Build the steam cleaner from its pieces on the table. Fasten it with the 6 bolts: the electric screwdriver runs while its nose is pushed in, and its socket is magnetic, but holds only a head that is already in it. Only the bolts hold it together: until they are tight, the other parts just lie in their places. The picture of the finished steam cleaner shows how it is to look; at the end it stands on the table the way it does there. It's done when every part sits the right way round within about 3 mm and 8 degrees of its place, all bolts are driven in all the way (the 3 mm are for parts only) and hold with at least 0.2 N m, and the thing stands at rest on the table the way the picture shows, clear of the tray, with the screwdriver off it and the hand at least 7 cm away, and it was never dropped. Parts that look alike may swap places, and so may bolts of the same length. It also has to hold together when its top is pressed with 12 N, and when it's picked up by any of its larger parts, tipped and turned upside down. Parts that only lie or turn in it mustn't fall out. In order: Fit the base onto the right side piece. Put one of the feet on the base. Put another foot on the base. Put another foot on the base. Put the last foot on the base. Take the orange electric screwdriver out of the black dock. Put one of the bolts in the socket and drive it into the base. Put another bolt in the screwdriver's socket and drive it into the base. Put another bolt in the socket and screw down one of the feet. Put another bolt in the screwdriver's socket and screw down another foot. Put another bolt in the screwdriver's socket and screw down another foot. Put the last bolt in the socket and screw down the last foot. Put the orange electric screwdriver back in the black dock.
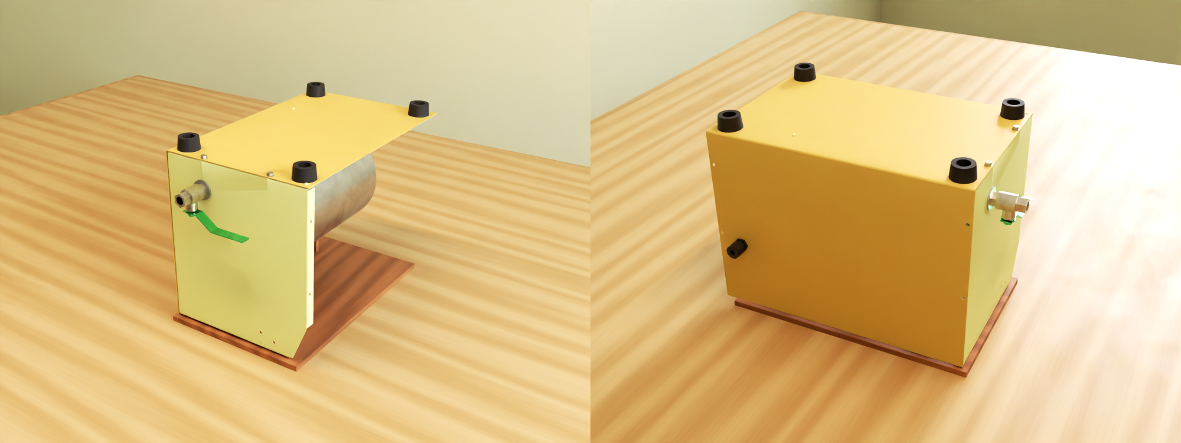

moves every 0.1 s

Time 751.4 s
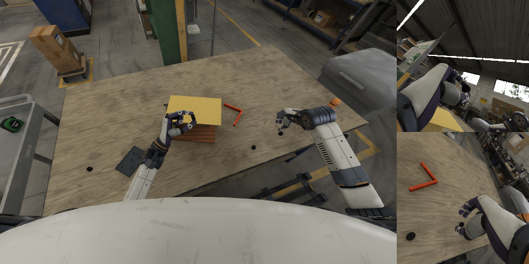C558 R599649352499600500517500599030t515524624i523570625m506569625r490540566l479539559e614615249 L491606330594481529534569436009t516471624i516440625m506455563r490457556l478458551e433637225 E500558

L457495491513488493500t501486496i501513495e491497489
L456496488513488494500t502483495i502515494e484496490
L458498487512488495500e481495491
L461499487512489496500i503516494e481494493
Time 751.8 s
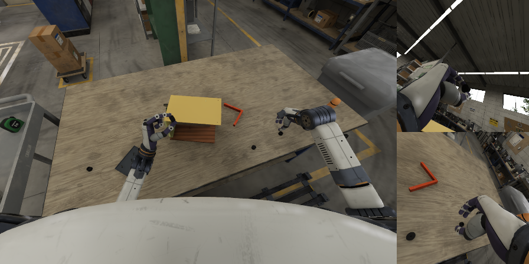C558 R599648352499600500516500599030t515524624i523570625m506569625r490540566l479539559e614615249 L473603326586468540548576456009t516471624i516440624m506455563r490457556l478458551e428635220 E500558

L468500488510491497500t502481494i503517494
L474499490508492498500
L480499492507494498500
L485498494505496498500t501482495
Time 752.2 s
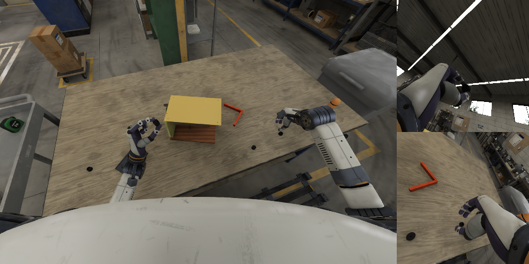C558 R599649353499600500517500599030t515524624i523570625m506569625r490540566l479539559e614615249 L461603322580460545555579472008t516471624i516440625m506455563r490457556l478458551e426634217 E500558

L491499496503498499500t501483495i502517494
Lt501484495i502516494
L499500500t502485496
Lt502486496i503514495
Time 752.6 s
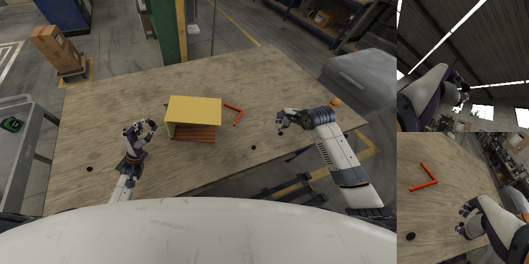C558 R599649352499600500517500599030t515524624i523570625m506569625r490540566l479539559e614615249 L459603321579459546556579475008t516471624i516440625m506455563r490457556l478458551e426634217 E500558

Li502514495
Lt501487496
Li502513495
hold
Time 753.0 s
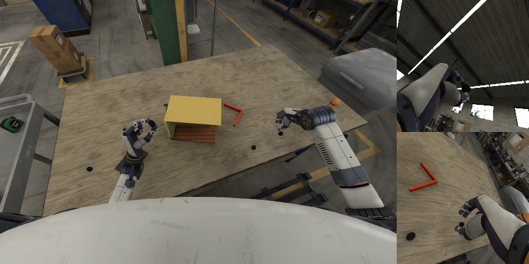C558 R599649352499600500517500599030t515524624i523570625m506569625r490540566l479539559e614615249 L459603321579459545556579475009t516471624i516440625m506455563r490457556l478458551e426634217 E500558

R495498499499500501500 Lt501485496i502514495
R486494497498500503500 Lt501483495i502516494
R474489495497499506500m500501500 Lt501481495
R463486493496498508500 Li503517494
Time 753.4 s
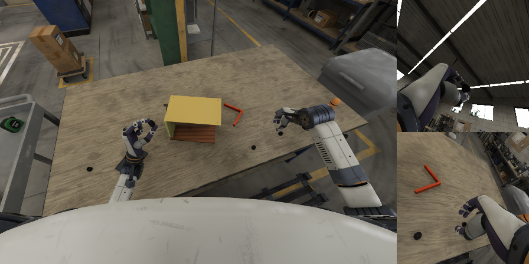C558 R594647351495600498516503599030t515524624i523570625m506569625r490540566l479539559e613616250 L459603321579459545556579475008t516471624i516440624m506455563r490457556l478458551e425634217 E500558

R456483492495498510500t500499500 Lt501482495
R453481491495498511500m500501500 Lt502483495i503516494
R452480491495499512500i500501500 Lt501486496i502515495
R452479491494498512500 Lt501487496i502514495
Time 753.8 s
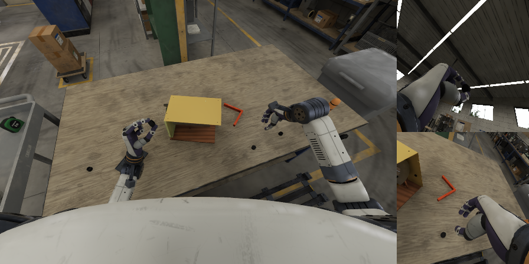C558 R575639347481598492513511599032t515523624i523570625m506570625r490540566l479539559e609619255 L459603321579459545556579475008t516470624i516439625m506455563r490457556l478458551e426634217 E500558

R453480492494498511500m500501500 Lt501488497i502513496
R453480493494498511500 Lt501489497i502512496
R453481493495498511500t500499500i500501500
R452481492495498512500 Lt501490497i502511496
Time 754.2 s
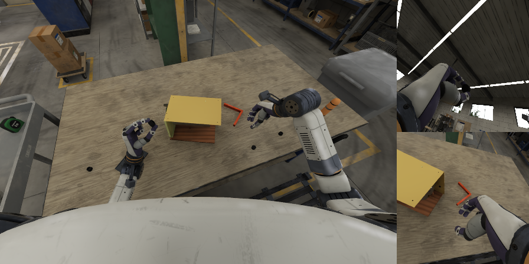C558 R556631344467593483508520598033t515523624i523571625m506571625r490540566l479539559e602622263 L459603321579459545556579475009t516471624i516439625m506455563r490457556l478458551e426634217 E500558

R452482491494498512500m500501500
R453483490494499512500 Lt501489497
R452484490495498511500t500499500 Lt501485496i502513496
R452483491495498511500 Lt501482495i502516495
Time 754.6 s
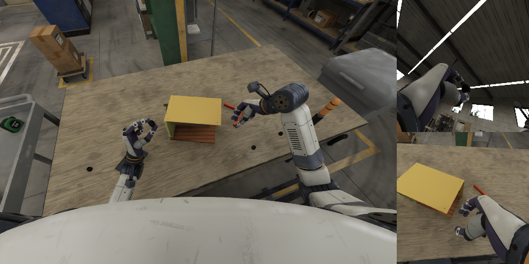C558 R536624340453585476502528596034t515522624i523571625m506572625r490540566l479539559e592625269 L459603321579459545556579475009t516471624i516440625m506455563r490457556l478458551e426634217 E500558

R452481493494498511500i500501500 Li503516494
R452482493494498512500e479501518
R452483492495498512500 Lt501486496i502515495
R453483491495499512500 Lt501487496i501513495
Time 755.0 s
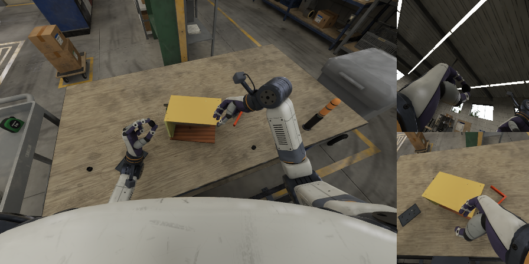C558 R517616336441575469494535594036t515522624i523572625m506572625r490540566l479539559e583626276 L459603321579459545556579475008t515471624i516440625m506455563r490457556l478458551e426634217 E500558

R451482491495499512500 Li501513496
R450482490495498511500e474500514 Lt502488497i502512496
R450482490495498511500e489493518
R451482491494498511500e495490519
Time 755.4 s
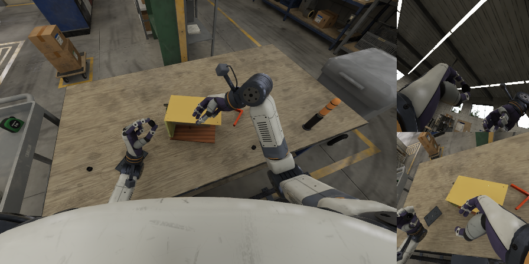C558 R496608332432562462486540591036t515522624i523572625m506572625r490540566l479539559e573626282 L459603321579458545556579475009t516471624i516440625m506455563r490457556l478458551e426634217 E500558

R454483492495498511500e495489518 Lt501488497
R457483492495499511500e495489517
R462485492496499510500e498490516 Li502511496
R468488493496499508500e498490514
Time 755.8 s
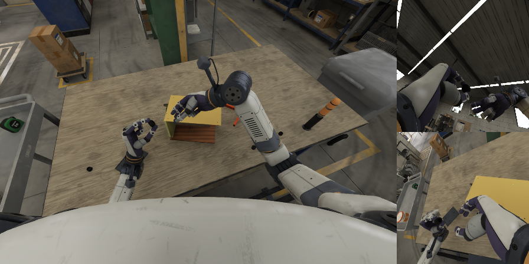C558 R479601328425549457478544587036t515522624i523572625m506572625r490540566l479539559e571621289 L459603321579459545556579475009t516471624i516440625m506455563r490457556l478458551e426634217 E500558

R474491495497499507500e499491512
R480493496498500505500e502490511 Lt501487497i502513496
R487495498499500504500e504492509 Lt500485496i502514495
hold
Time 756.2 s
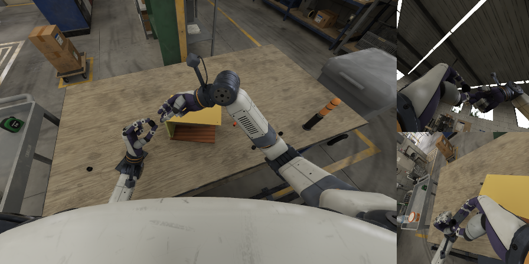C558 R470598326422542454474545586036t515522624i523572625m506572625r490540566l479539559e571618294 L459603321579459545556579475009t516471624i516440625m506455563r490457556l478458551e426634217 E500558

R498499500 Lt501486496
R500500500 Lt501487497i502513496
hold
Lt501488497i502512496
hold
Lt501490498i501510497
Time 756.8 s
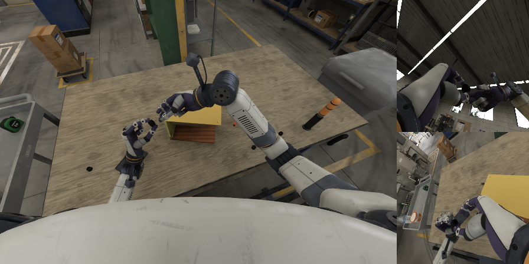C558 R469598326421542454474545586036t515522624i523572625m506572625r490540566l479539559e571617294 L459603321579459545556579475009t515471625i516440625m506455563r490457556l478458551e425634217 E500558

Lt501491498i501509497
hold
Lt501492498i501508498
hold
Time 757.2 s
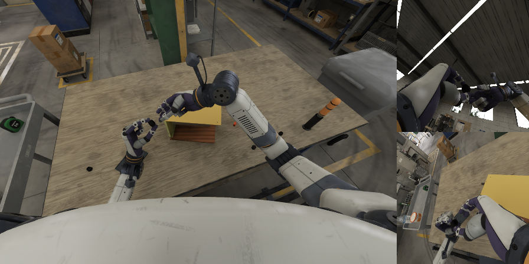C558 R469598326421542454474545586036t515522624i523572625m506572625r490540566l479539559e571617294 L459603321579459545556579475009t515471625i515439625m506455563r490457556l478458551e425634217 E500558

Li501507498
Lt501493499r500500501
Lt501494499i501506498m500500501l500500501
Lm500500502
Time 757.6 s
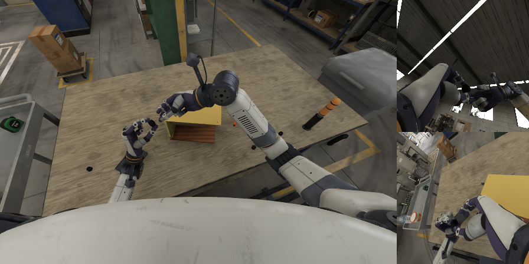C558 R469598326421542454474545585036t515522624i523572625m506572625r490540566l479539559e571617294 L459603321579459545556579475010t516472625i516439625m507455563r490457557l478458551e425634217 E500558

Lt500495499i501505499r500500501l501501502
R496501497 Lt500494498m500500502r500501502
R490503493
R485505490e495500501
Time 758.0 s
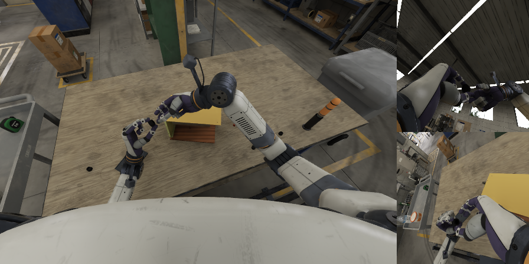C558 R467598325421542454474545585036t515522624i523572625m506572625r490540566l479539559e570618294 L459603321579459545556579475009t516471624i516438626m507455565r490458559l479459553e425634217 E500558

R484506491e500495505 Lm500500501l500500501
R487505493 Lt500493498i501508497
R491505495 Lt500492498i501509497m500500499r499499499l500499499
R495503497 Lt500491498i501510497m500500498r499499498
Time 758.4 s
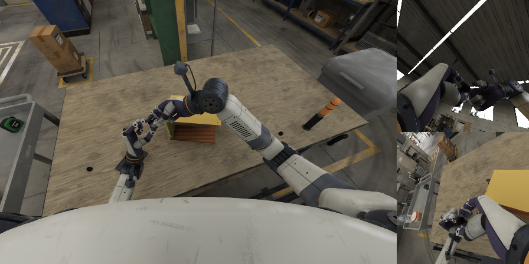C558 R462600322421542454474545585036t515522624i523572625m506572625r490540566l479539559e569617295 L459603321579459545556579475009t515471624i516439625m507456566r490458559l479459553e425634217 E500558

Lt501487497i502512496l500499498
Lt502485496i503514495m500500498r500499498
Rt500508500i500492500m500491500 Lt502486496i502513495
Rt501505499i500497499m500497499
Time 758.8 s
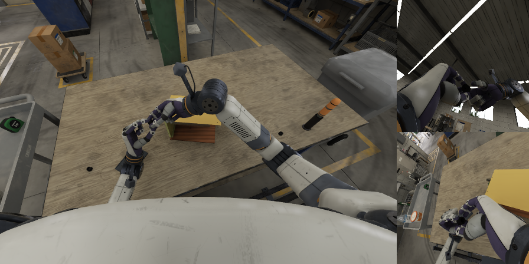C558 R462601322421542454474545585028t515525624i524569626m506568626r490540566l479539559e569617295 L459603321579459545556579475008t515471624i516440625m507455563r490457556l478458551e425634217 E500558

Rt502519496i499491498m500491497r500500498l500501499
Rt503532488i498484495m500485493r500500497l501500497 Lt501486496i502514495
Rt504536484i498481494m499482493r500500497l501500497 Lt501485496
Rt503531485m499483493r500500497l501500497 Lt502484496i503515495m500499500
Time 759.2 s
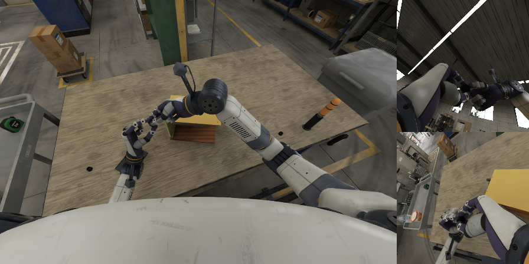C558 R462601322421542454474545585012t516536622i523562624m505564624r490540563l479539556e569617295 L459603321579459546556579475008t515471624i516440625m507455563r490457556l478458551e425634217 E500558

Rt503531484i498485495m499482492r500500497
Rt503530485m500482492r500500497l500500498 Lt502485496
Rt503528486i498486495r500500497l500500498 Lt502486496i502514495
Rt502525488i498488496m500484493l500500498 Lt501487497i501513496
Rt501522490i499490497m500486494r500501497l500501498 Lt501488497i501512496
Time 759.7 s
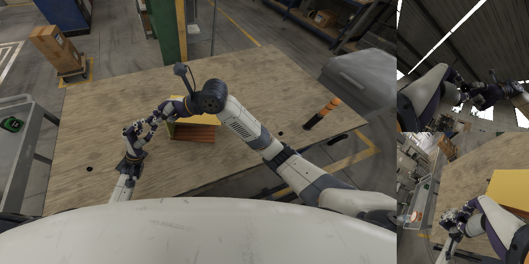C558 R462601322421542454474545586012t516536622i523561624m505563624r490540559l479539554e569617295 L459603321579459545556579475009t516471624i516440625m507455563r490457556l478458551e425634217 E500558

Rt501519492i499492497m501488495 Lt501489497i501511496
Rt500517494i499493498m501489496l500501499 Lt501489497i501510497
Rt500515495i499494498m500490496r499501499l500501499 Lt501490497
Rt500514495i499495498m500491496 Lt501491498i501509498
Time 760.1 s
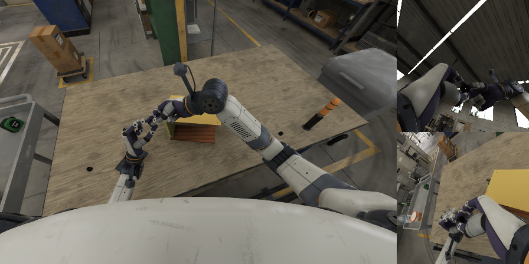C558 R462601322421542454474545586013t516534623i524561624m506563624r490541557l479541552e569617295 L459603321579459545556579475009t515471624i516439625m507455563r490457556l478458551e425634217 E500558

Rt500513496i499496499m500492497r500501499l500501499 Lt501496499i501504499
Rt500514495r500502499 Lt500501500i500500499
Rt500517494i499495499m499491497 Lt500503500i500498499
Lt500504500i500496500
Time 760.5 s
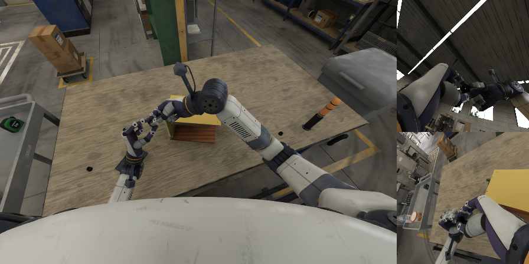C558 R462601322421542454474545585013t516534623i523561625m506563625r490543556l478542551e569617295 L459603321579459545556579475012t515473624i516438625m507455563r490457556l478458551e425634217 E500558

Rt501518494i499492498m500488496 Lt500506500i499492501m500500502r500501502l500501501
Rm500488495 Lt500503500i499492501m500502507r500500504l501503503
Rt500516495 Li500495500m500501504r500501504l500501503
Rt500514495i499494498m500490496 Lm500501506r500503504l501501506
